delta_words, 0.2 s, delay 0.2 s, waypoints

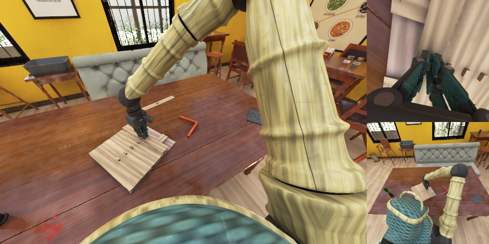R -217 497 428, 0 100 0, -55 0 -83, 7. Base. Camera 550, 0 69 72, 100 0 0

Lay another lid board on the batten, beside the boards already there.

R down 9 tipaway 0 close 7 B500500500
